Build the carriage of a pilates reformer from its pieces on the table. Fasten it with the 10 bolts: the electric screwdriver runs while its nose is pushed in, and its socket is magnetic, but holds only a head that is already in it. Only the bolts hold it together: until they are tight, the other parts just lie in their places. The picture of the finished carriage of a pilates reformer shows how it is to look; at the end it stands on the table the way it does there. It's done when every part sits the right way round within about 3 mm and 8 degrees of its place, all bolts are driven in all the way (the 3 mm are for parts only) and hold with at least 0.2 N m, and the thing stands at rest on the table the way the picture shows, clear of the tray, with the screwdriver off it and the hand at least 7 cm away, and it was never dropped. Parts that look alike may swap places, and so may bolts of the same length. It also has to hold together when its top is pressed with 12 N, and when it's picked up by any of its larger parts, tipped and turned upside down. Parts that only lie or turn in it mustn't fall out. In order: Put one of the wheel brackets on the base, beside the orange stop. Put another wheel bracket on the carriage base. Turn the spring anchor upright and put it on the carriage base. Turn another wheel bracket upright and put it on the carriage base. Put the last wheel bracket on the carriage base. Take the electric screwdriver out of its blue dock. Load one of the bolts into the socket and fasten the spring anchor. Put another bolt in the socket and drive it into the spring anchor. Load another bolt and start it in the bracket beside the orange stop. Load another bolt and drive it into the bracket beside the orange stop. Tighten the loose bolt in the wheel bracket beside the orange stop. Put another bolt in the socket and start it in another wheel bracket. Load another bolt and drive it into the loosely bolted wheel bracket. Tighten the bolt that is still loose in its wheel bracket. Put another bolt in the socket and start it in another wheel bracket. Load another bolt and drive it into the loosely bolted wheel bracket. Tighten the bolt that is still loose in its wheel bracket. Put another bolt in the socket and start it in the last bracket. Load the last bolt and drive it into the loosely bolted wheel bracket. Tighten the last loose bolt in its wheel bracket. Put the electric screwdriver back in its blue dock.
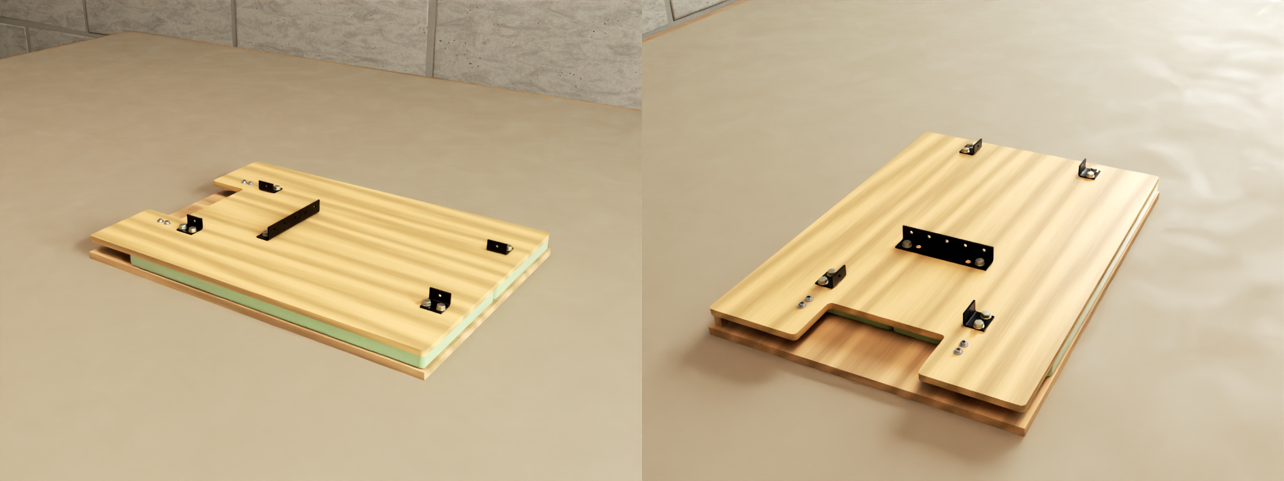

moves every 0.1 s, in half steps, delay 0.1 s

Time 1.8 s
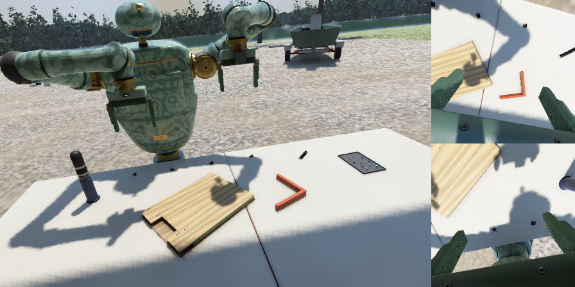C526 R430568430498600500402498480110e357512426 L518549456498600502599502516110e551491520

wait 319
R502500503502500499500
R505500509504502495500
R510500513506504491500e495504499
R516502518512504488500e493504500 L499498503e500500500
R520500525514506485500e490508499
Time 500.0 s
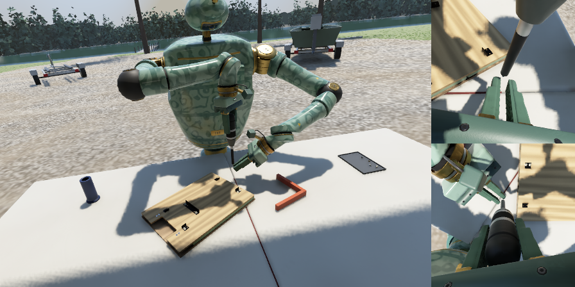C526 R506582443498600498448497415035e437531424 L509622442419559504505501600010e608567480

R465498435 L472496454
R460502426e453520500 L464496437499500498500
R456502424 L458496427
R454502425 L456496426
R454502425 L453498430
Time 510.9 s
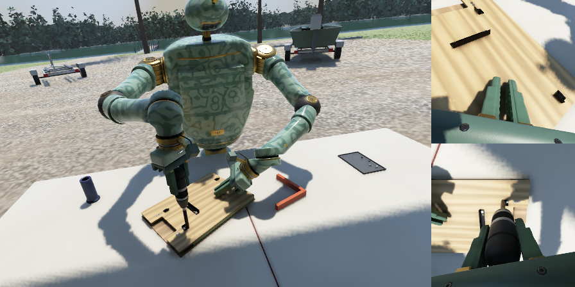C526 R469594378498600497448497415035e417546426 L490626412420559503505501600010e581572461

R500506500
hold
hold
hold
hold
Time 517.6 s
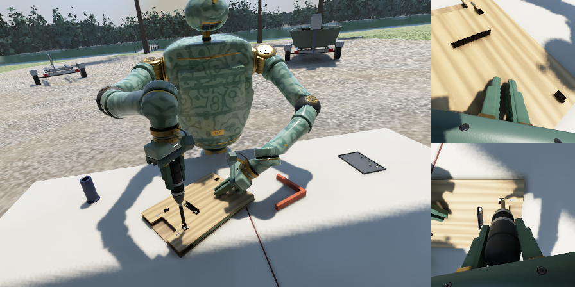C526 R467588376498600498448497415035e418542426 L490626412420559503505501600010e581572461

R499510503
R498512501
R498512501
R498508501
R500504500
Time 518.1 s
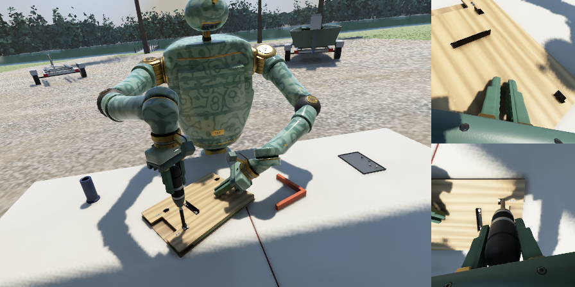C526 R467592376498600498448497415035e417544426 L490626412420559503505501600010e581572461

R500502500
R501502502
R501502502
R501504502
R501504502
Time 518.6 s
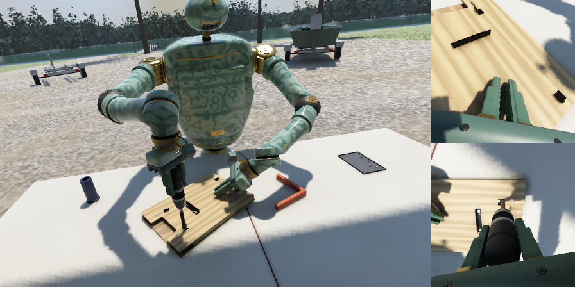C526 R467593376498600498448497415035e417545426 L490626412420559503505501600010e581572461

R498506501
R498508501
R497508499
R497510499
hold
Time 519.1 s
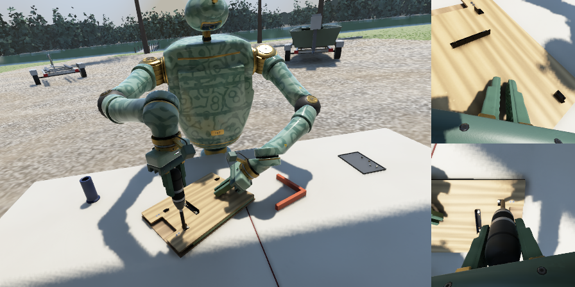C526 R467593376498600498448497415035e417545426 L490626412420559503505501600010e581572461

R500508500
R500508500
hold
R499508503
hold
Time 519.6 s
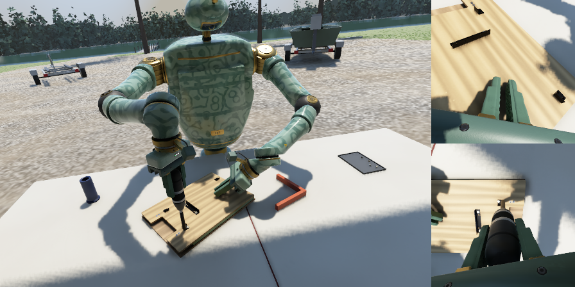C526 R467594376498600498448497415035e417546426 L490626412420559503505501600010e581572461

R498510501
hold
R497508499
hold
R498510501
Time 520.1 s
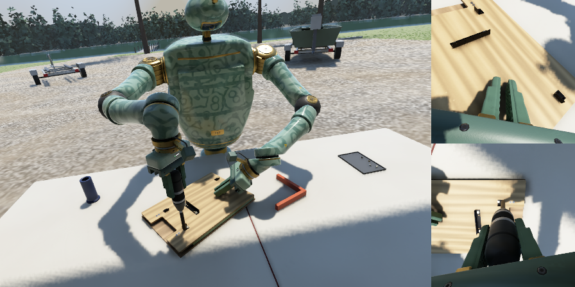C526 R467594376498600498448497415035e417546426 L490626412420559503505501600010e581572461

hold
hold
hold
R498510501
hold
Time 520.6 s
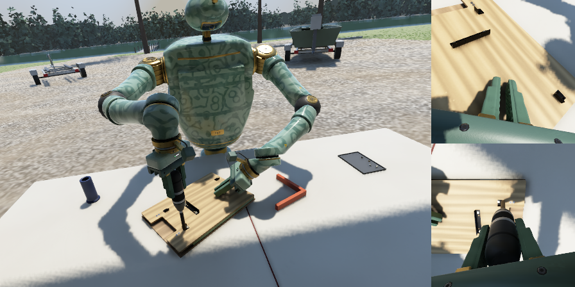C526 R467595376498600498448497415035e417546426 L490626412420559503505501600010e581572461

hold
hold
hold
hold
hold
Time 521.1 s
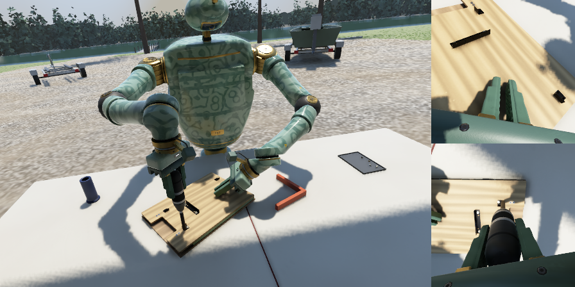C526 R467595376499600498449497414035e417546426 L490626412420559503505501600010e581572461

hold
hold
hold
hold
hold
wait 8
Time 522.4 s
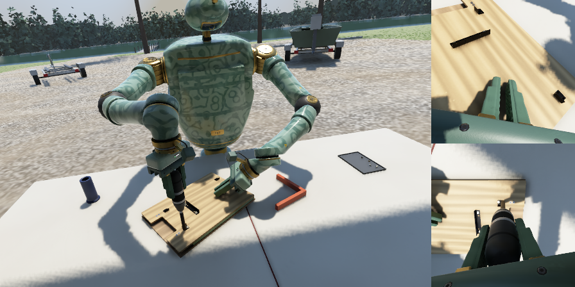C526 R467595376499600498448497415035e417546426 L490626412420559503505501600010e581572461

hold
hold
hold
hold
hold
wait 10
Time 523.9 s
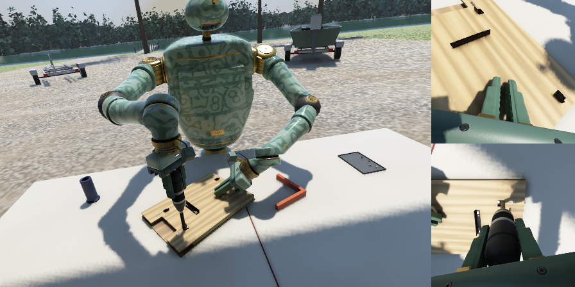C526 R467595376499600498448497415035e417546426 L490626412420559503505501600010e581572461

hold
hold
hold
hold
hold
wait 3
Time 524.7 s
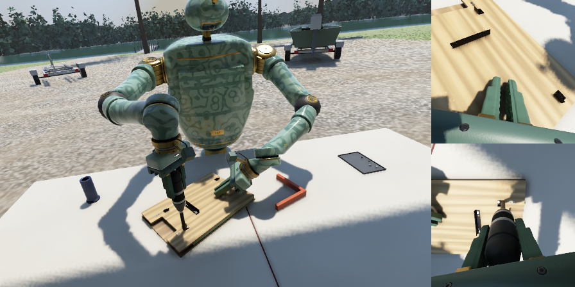C526 R467595376499600498448497415035e417546426 L490626412420559503505501600010e581572461

hold
hold
hold
hold
hold
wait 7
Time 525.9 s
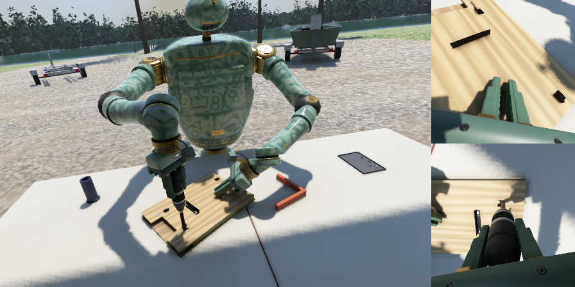C526 R467595376499600498448497415035e417546426 L490626412420560503505501600010e581572461

hold
hold
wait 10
R498506501
R498504501
R498500501
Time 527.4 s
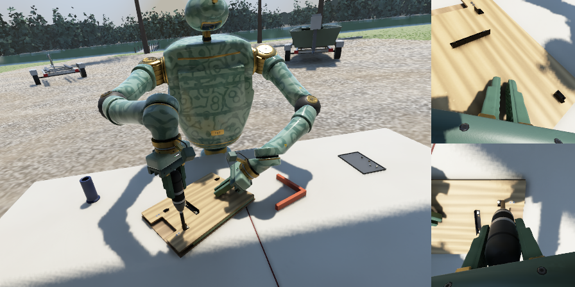C526 R467595376499600498448497415035e417546426 L490626412420559503505501600010e581572461

R498494501
R498486501 L502506503
R499476503 L502504503
R499468503 L505496504
R501472502 L511488503
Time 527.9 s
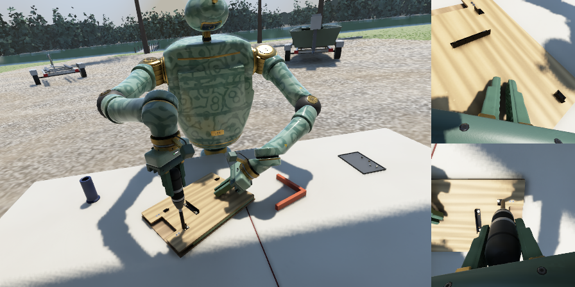C526 R466592376498600498448497415035e417544426 L490626412420559504505501600010e581572461

R500480500 L523474500
R500484500 L538468501499504498500
L554470505499510494500
L570480511498518489500
L584490519498530485500
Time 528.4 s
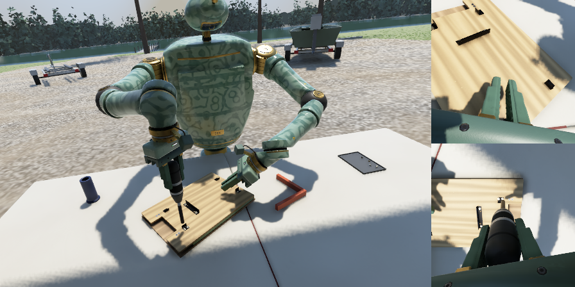C526 R466587376498600498448497415035e417542426 L498620412422562506508502600010e587568462

L595498526496538479500e524460497
L601502528495542477500
L603504527493546476500
L605506530490548476500
L604504533488546477500
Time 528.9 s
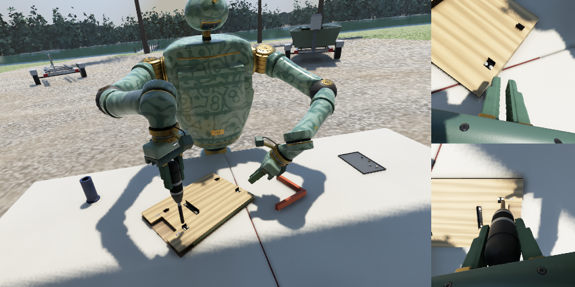C526 R466587376498600498448497415035e417542426 L524619418440575526541502591010e595559462

L603504531487546478500
L605504527485546479500
L608504524483546480500
L607504522480546482500
L603504520479548485500
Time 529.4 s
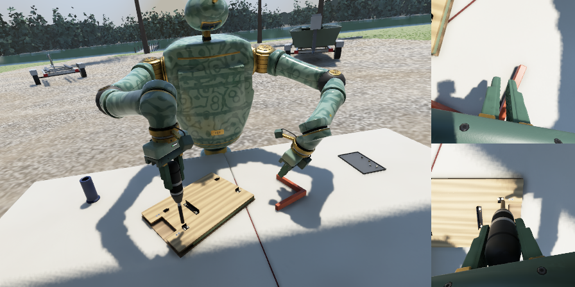C526 R466588376498600498448497415035e417542426 L553621425469589533575502566010e604552468

L599504517479546485503
L599502517478546487503
L599500517478546490496
L597500518476544491500
L596502519475544494500
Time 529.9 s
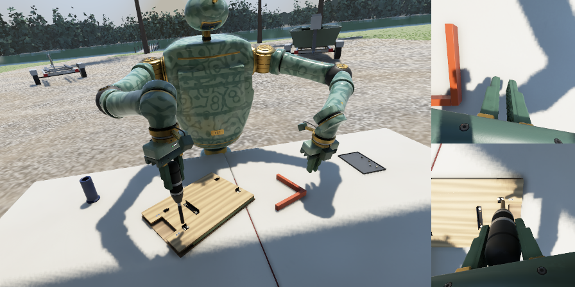C526 R466588376498600498448497415035e417542426 L581622429492597521596502527008e615550481

L595502518475544497500
L593502519474544499500
L593500519475544501500
L596500516474546504500
L594502516475546506500
